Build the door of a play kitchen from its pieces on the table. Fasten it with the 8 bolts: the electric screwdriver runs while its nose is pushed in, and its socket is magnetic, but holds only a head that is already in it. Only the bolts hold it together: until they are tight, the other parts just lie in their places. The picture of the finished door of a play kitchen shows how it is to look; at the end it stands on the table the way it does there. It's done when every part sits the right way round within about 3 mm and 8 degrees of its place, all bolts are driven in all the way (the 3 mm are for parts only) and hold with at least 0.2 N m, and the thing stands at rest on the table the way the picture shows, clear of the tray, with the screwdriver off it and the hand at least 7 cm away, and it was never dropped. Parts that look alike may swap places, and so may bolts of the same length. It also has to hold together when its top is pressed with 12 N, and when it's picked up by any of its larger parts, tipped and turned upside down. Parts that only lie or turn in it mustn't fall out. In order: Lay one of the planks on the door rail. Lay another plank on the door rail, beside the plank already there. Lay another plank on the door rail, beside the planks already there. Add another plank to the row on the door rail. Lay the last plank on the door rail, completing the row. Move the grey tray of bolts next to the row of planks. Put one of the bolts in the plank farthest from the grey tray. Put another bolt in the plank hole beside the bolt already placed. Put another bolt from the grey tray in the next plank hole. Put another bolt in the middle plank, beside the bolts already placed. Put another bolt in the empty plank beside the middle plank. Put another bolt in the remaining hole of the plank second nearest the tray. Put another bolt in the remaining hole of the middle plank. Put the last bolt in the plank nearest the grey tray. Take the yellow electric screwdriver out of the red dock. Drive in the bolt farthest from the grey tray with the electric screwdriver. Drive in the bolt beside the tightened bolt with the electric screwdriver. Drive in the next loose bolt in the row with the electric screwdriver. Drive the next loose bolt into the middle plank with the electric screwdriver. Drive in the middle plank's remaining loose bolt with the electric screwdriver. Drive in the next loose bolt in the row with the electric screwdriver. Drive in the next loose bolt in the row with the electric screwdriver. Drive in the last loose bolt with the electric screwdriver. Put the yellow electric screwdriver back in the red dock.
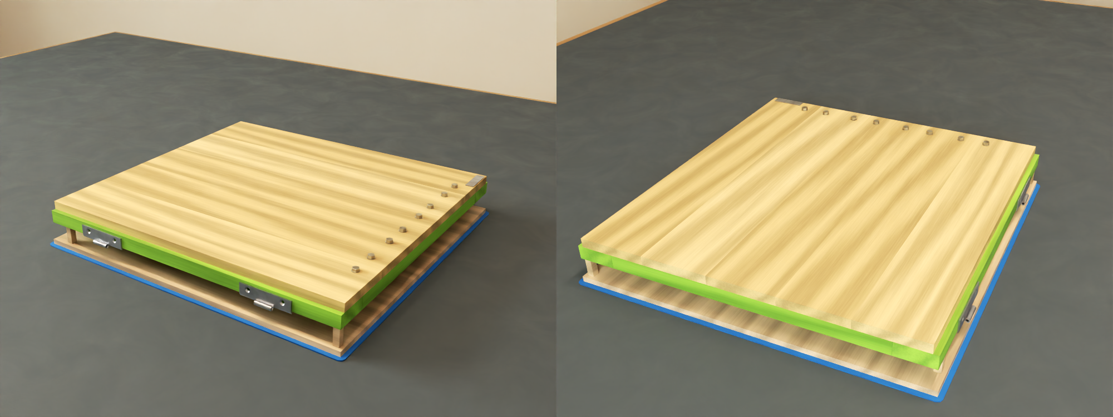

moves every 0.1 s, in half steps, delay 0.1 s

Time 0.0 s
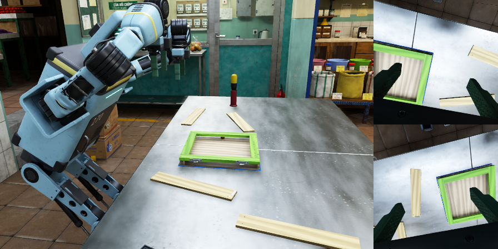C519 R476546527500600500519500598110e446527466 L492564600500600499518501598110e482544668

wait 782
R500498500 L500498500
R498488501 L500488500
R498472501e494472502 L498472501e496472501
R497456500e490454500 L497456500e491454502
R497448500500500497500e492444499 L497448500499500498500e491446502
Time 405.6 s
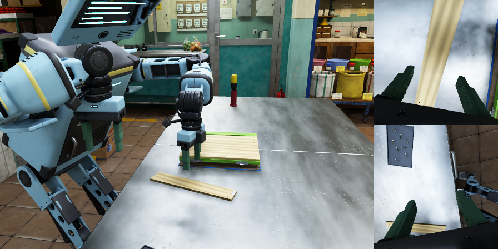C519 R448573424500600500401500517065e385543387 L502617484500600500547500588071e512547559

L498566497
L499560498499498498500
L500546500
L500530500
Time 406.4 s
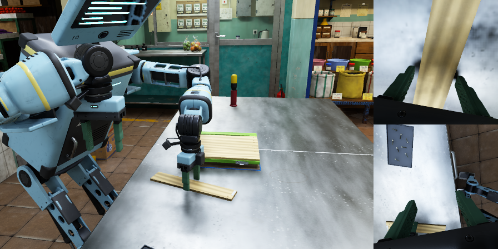C519 R448573424500600500401500517065e385543387 L502635484500600500546500589068e512557557

hold
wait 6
L500502500
hold
hold
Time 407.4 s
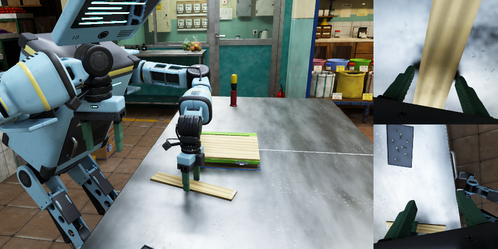C519 R448573424500600500401500517065e385543387 L502636484500600500546500589068e512558557

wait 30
L500498500
hold
hold
hold
L498498501
hold
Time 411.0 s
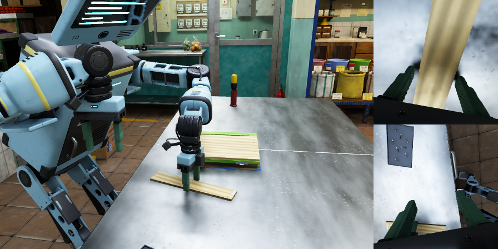C519 R448573424500600500401500517065e385543387 L502636484500600500546500589068e512558557

L500500500
hold
hold
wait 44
L500500500500500500460
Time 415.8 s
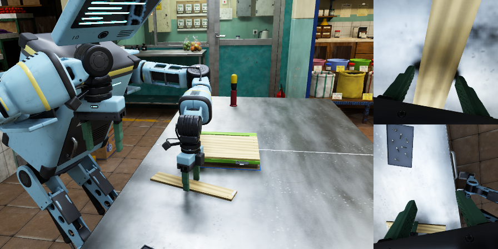C519 R448573424500600500401500517065e385543387 L501636484500600500546500589068e512558557

L500500500500500500460
L500500500500500500460
L500500500500500500490
L500498500500500500490
L500496500500500500490
L500490500
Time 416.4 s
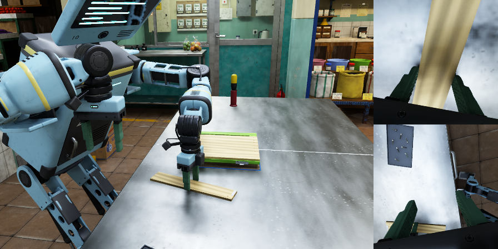C519 R448574424500600500401500517065e385543387 L501636484500600500546500589056e512558557

L500478500
L501464502
L504452509
L507444520500498500500e508462524
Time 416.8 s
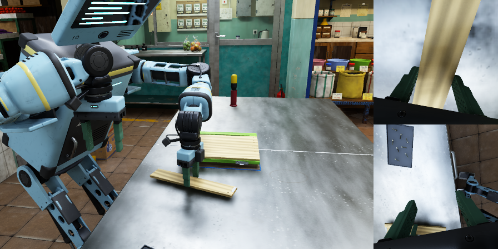C519 R448574424500600500401500517065e385543387 L502631484500600500546500589056e512555557

L515444536500496500500
L522448556500494500500
L528456574498494501500
L534462585498492501500
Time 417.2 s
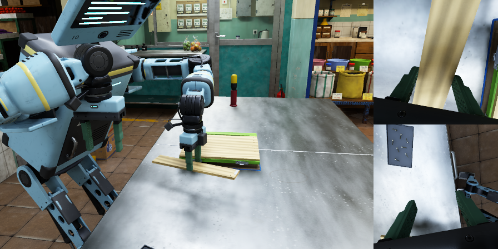C519 R448574424500600500401500517065e385543387 L505619492501600500544500590056e514547567

L536468591500492503500
L536472591500492500500e500480596
L536478591500492500500
L537480592498492501500
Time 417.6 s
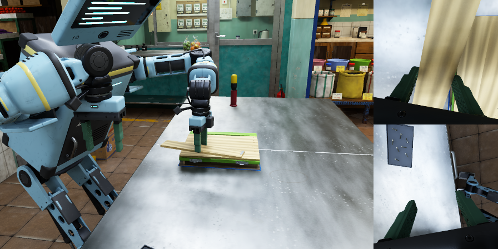C519 R448574424500600500401500517065e385543387 L512612511500600498539502592056e516543588

L538484594498490501500
L537490595500490500500e476496591
L538494594500492500500
L538498594498492501500
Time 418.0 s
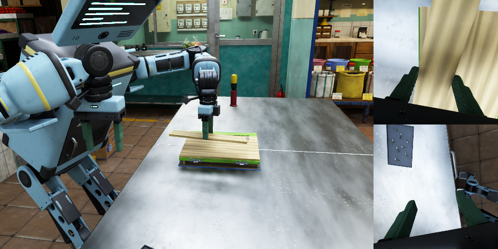C519 R448573424500600500401500517065e385543387 L520609532500600497532503595056e511543610

L537506595500492503500
L537508592500490500500
L537514592500490500500
L536518593498492501500e459510561
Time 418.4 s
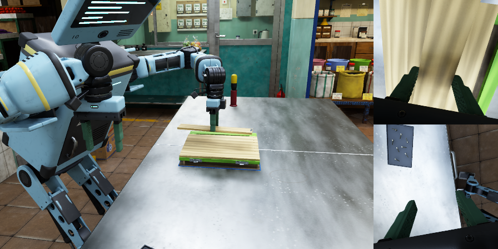C519 R448574424500600500401500517065e385543387 L528609553499600496526504597056e503545627

L537524592498492501500
L535528586500492500500
L527534572500492500500
L522534556
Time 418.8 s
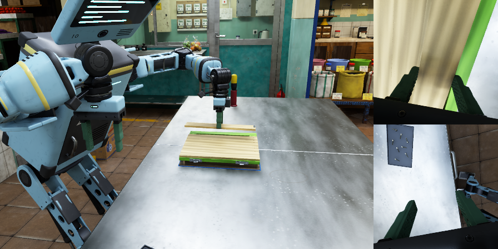C519 R448573424500600500401500517065e385543387 L535614573498600495520506598056e494548639

L517532535500498500500
L509528518500498500500
L503520508
L500514503
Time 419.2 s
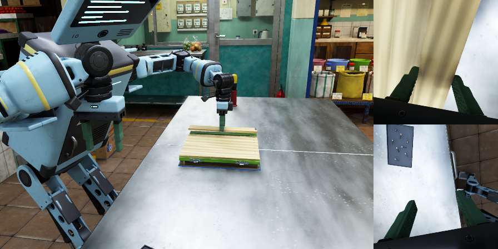C519 R448573424500600500401500517065e385543387 L539622582498600494517506598056e492551643

hold
hold
hold
hold
hold
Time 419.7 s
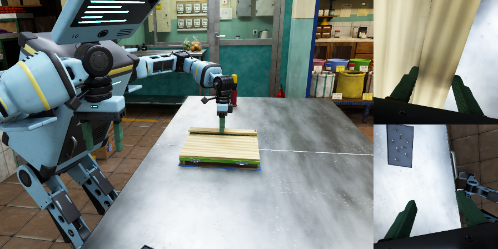C519 R448573424500600500401500517065e385543387 L539623582498600494517506598056e491551643

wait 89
L500502500
L500504500500498497500
L500506500
L501508502
L502508499
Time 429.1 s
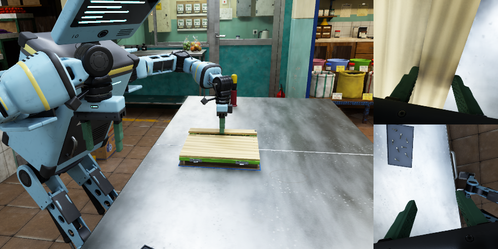C519 R448573424500600500401500517065e385543387 L539624582500600494516506599056e491551643

L502508499
L500506500
L498504501
L500502500
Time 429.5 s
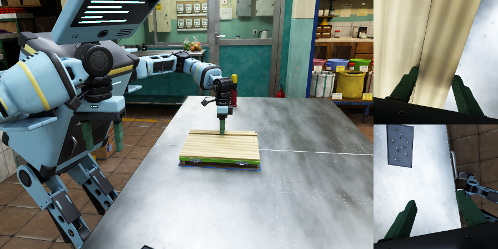C519 R448574424500600500401500517065e385543387 L539626582500600494516506599056e492552642

L500502500
hold
hold
L500500500
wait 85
L500498500
hold
L500496500
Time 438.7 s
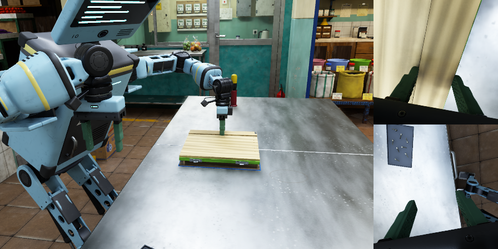C519 R448573424500600500401500517065e385543387 L539626582500600494516506599056e492552642

hold
L502500499
L502504499
hold
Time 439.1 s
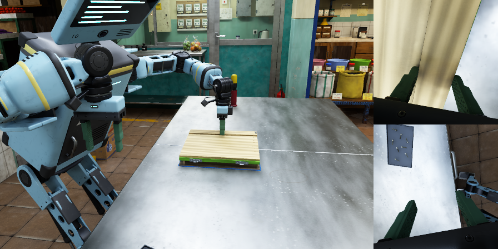C519 R448573424500600500401500517065e385543387 L539626582500600494516506599056e492552642

hold
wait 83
L500502500500500500514
L500502500500500500510
hold
